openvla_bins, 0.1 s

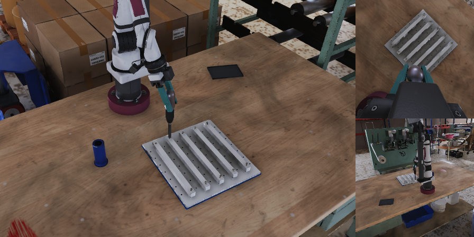R -20 -47 1252, 30 79 53, -33 61 -72, 34. Camera 968, 3 -76 -65

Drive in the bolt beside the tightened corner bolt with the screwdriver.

128 127 127 128 128 128 0
